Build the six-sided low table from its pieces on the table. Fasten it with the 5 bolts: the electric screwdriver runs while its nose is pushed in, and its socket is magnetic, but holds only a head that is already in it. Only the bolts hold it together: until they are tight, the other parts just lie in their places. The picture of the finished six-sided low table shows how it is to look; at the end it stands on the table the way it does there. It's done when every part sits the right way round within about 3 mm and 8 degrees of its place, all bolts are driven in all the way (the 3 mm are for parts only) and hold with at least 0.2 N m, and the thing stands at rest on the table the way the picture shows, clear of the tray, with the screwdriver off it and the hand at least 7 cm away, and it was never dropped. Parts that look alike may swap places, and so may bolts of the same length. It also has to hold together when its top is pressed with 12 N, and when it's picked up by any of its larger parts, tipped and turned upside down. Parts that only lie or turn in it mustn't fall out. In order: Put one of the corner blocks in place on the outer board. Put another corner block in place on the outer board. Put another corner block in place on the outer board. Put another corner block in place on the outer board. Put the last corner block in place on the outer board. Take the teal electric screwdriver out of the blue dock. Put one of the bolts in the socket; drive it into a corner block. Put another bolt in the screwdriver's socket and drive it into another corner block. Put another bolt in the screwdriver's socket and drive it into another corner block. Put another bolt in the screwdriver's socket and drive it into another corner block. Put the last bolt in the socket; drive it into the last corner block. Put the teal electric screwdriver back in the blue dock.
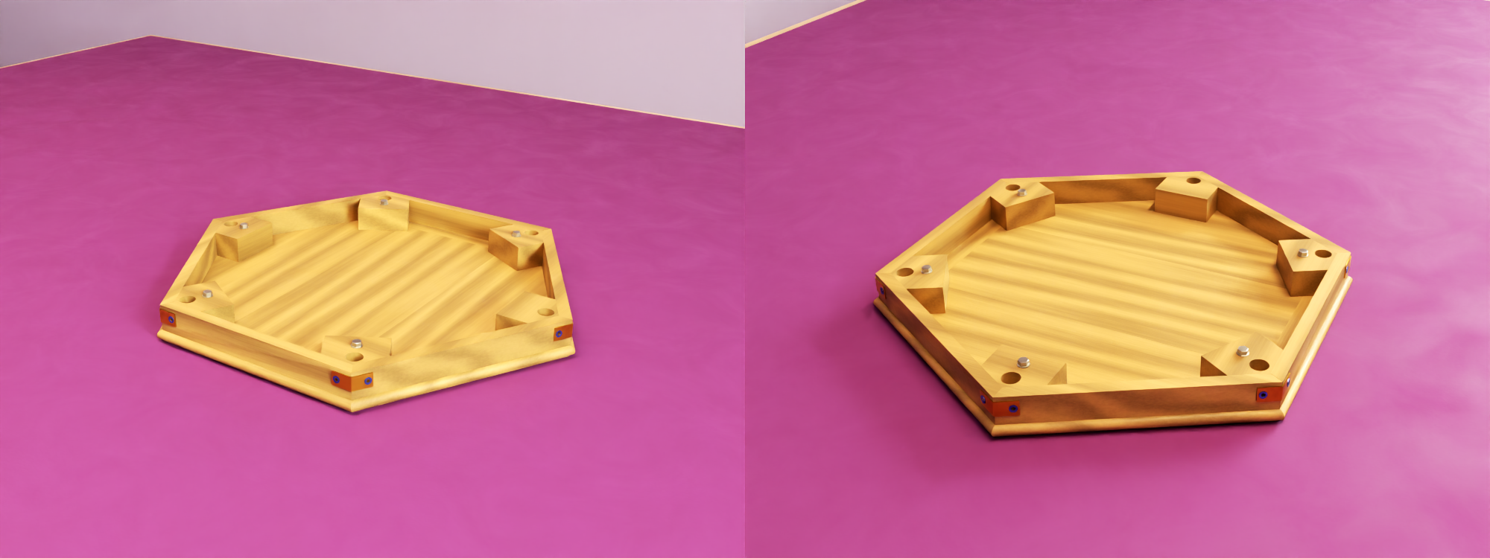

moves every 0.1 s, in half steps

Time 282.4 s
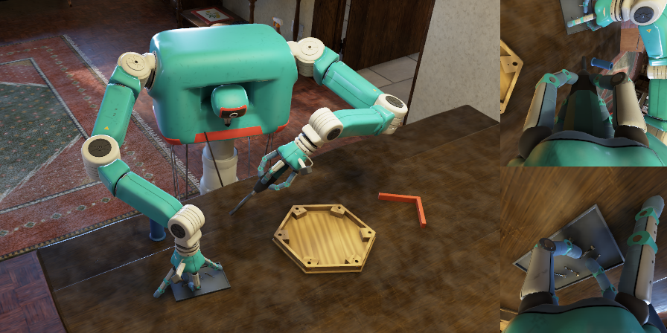C536 R465779496500600500447500585013t500487611i591500613m500513611r407500611e408707537 L515723538433571481466446423026t500520622i520500622m500480622r480500622e604702596

R499498502 Li460496466m499542464r542496463
Li460496466m499542464r542496463
Li460496466m499542464r542496463
R499498502 Li460496466m499542464r542496463
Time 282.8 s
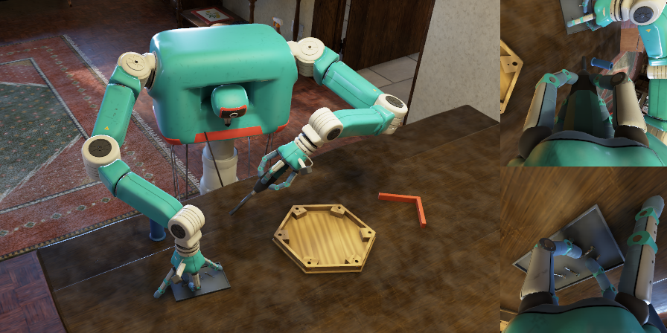C536 R465779496500600500447500585013t500487611i591500613m500513611r407500611e408707537 L515723539433571481466446423026t500520622i520500622m500480622r480500622e604702596

R499500502 Li460496466m499542464r542496463
R499502502 Li460496466m499542464r542496463
R499504502 Li460496466m499542464r542496463
Li460496466m499542464r542496463
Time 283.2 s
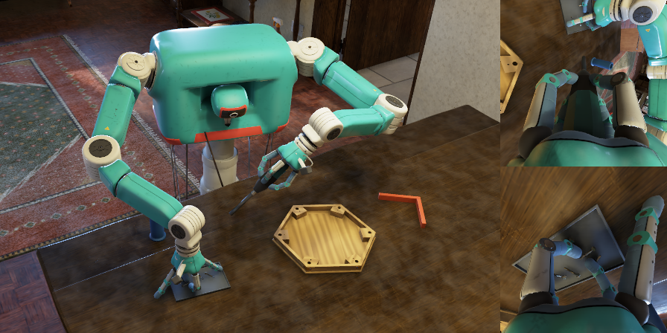C536 R465779496500600500447500585011t500487611i591500613m500511610r407500611e408708537 L515723539433571480466446423026t500520622i520500622m500480622r480500622e604702596

Li460496466m499542464r542496463
Rm500502502 Li460496466m499542464r542496463
Rt500505500i505500495m500497502r497500497 Li460496466m499542464r542496463
Li460496466m499542464r542496463
